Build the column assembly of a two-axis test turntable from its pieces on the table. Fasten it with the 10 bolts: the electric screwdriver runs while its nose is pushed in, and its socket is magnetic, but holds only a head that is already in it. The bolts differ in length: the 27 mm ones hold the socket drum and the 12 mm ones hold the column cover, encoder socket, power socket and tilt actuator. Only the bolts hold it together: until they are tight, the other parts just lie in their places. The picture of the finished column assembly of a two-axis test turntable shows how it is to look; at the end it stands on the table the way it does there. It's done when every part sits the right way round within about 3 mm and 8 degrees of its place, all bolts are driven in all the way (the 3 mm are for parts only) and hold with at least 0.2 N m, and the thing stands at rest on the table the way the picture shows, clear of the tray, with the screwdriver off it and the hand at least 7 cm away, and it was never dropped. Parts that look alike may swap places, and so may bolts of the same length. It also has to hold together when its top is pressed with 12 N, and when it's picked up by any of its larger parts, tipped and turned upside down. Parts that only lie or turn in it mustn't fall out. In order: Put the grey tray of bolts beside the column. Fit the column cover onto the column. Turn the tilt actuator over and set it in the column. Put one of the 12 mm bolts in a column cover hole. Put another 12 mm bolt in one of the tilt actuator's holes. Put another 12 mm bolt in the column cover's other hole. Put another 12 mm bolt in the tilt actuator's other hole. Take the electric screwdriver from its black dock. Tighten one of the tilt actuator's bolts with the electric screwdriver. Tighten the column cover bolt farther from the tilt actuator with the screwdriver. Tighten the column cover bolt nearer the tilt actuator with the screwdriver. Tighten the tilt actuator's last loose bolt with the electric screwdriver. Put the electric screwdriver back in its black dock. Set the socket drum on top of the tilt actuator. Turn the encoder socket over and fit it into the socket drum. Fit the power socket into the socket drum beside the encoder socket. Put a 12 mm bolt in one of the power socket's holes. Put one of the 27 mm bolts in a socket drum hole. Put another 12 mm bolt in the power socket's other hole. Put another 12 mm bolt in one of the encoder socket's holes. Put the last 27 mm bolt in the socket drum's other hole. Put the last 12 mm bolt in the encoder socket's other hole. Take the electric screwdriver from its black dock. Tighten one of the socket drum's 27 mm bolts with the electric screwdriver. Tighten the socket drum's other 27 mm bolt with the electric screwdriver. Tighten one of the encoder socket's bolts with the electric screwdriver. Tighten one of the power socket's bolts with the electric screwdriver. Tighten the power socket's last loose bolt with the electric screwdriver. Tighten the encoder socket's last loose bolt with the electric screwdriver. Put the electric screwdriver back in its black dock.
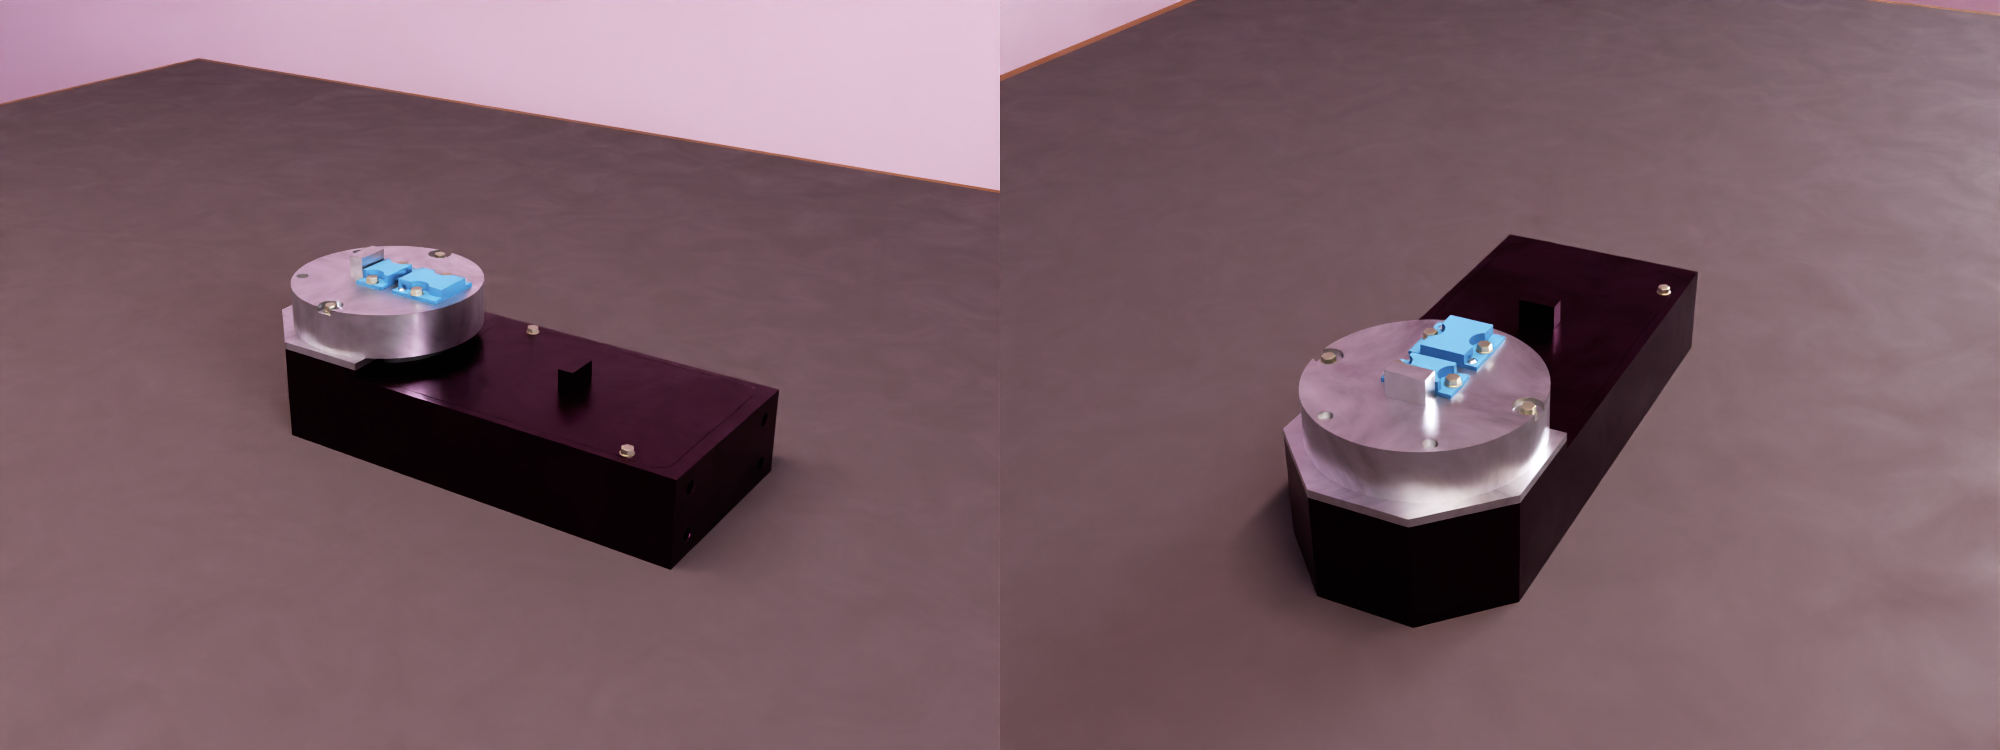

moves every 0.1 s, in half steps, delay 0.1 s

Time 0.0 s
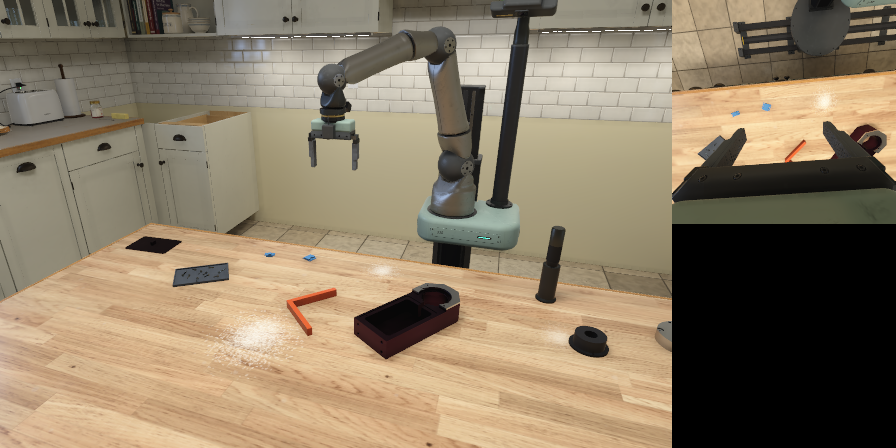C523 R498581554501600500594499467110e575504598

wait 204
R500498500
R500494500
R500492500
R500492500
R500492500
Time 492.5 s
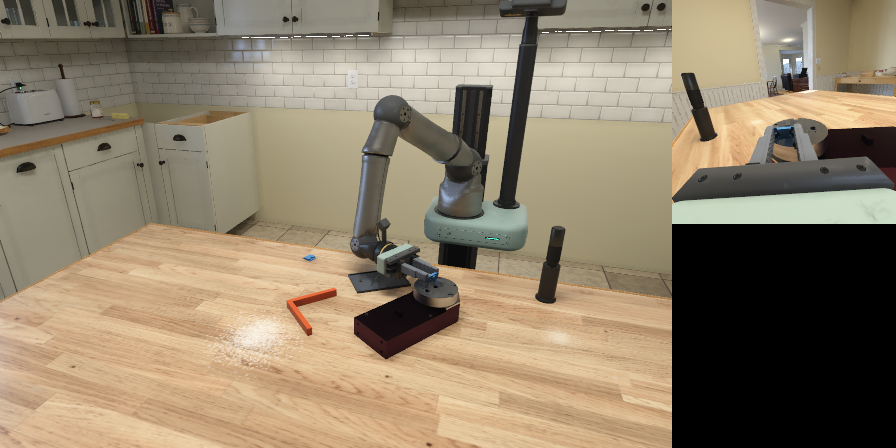C523 R556628485564499423423499436027e538546560

R500500500500500500473
hold
hold
hold
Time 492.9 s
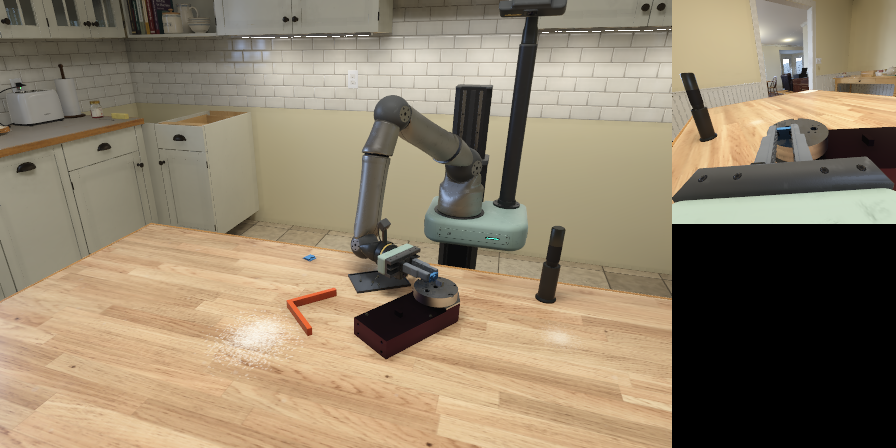C523 R556628485564499423423499436019e538546560

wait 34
R500498500
R500494500
R500488500504496503500
R499482498508492507500
R501480497514484513500
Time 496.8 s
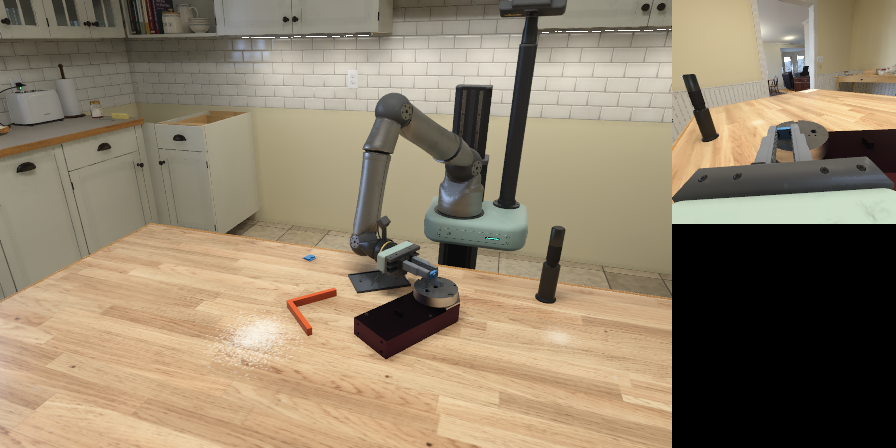C523 R556626485566503425425499433019e540543560

R501480497519476520500
R499480494521470528500
R499482494523466531500
R499486494524464535500
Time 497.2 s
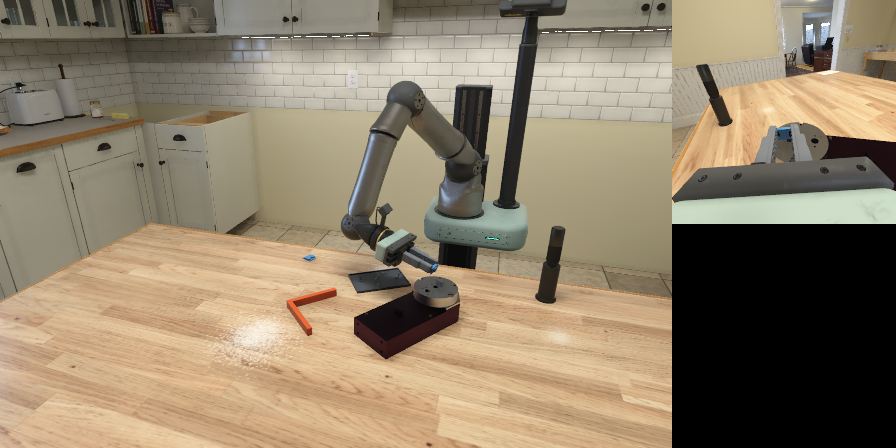C523 R556621484579531448445498416019e549536558

R498490492521464537500
R500492491519464537500
R500494491517464538500
R500494491514464540500
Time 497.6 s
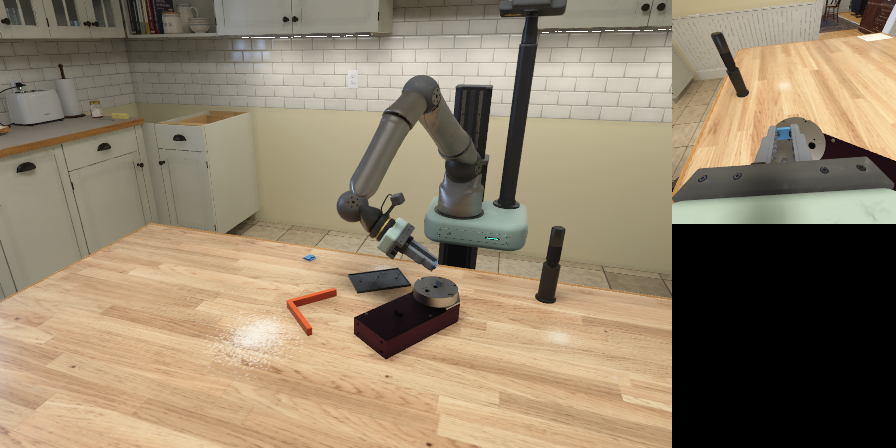C523 R556619482576560476471499404019e558533553

R500494491509464540500
R500498491506464542500
R501500488503464541500
R501502488501464542500
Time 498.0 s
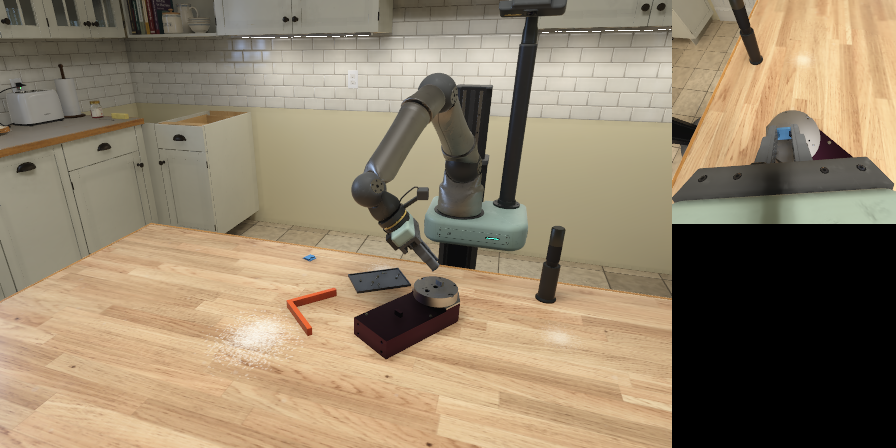C523 R556619480560580496496498400019e568532548

R500506491499464543500
R499508494497464542500
R499508494494464541500
R499510494490464541500
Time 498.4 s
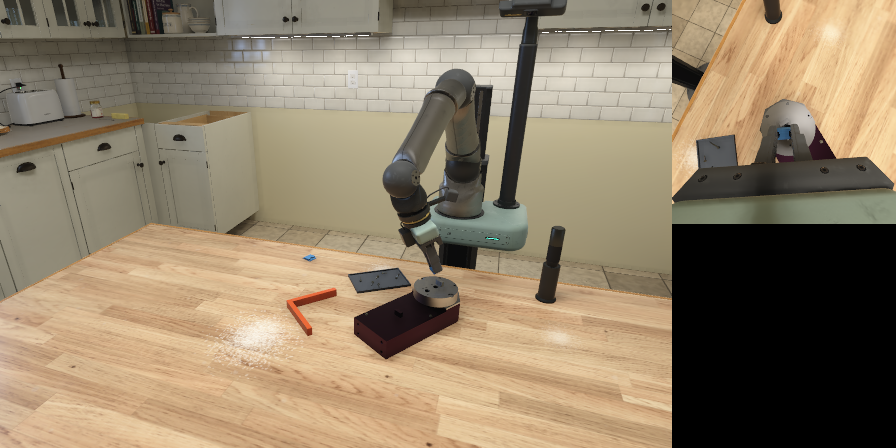C523 R556621478527596507528499404019e579528546

R499512494486464539500
R500514496485464537500
R500516496484466535500
R503518496485474528500
